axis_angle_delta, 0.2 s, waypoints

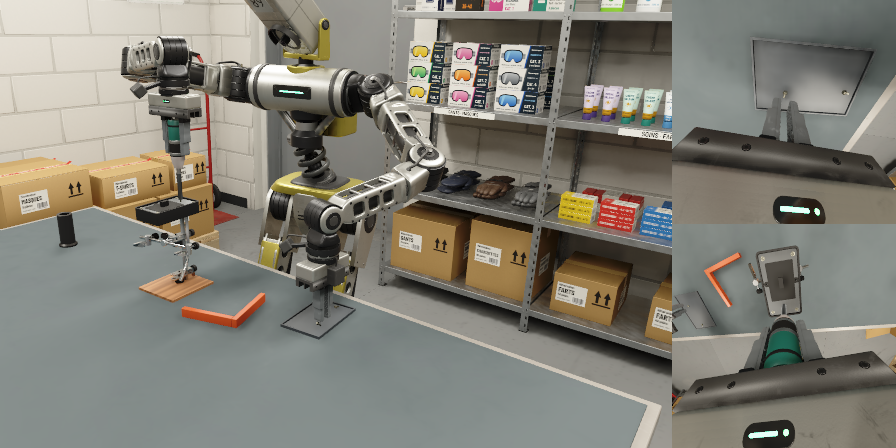R 469 -74 325, 1 -1 -100, 0 -100 1, 34. L 497 318 35, 0 0 -100, -98 20 0, 10. Base. Camera 1419 835 595, -83 -44 -33, -48 88 2

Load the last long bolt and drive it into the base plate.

right position: 0.0 0.0 -0.6; gripper: 0.0
left position: 0.0 0.0 0.0
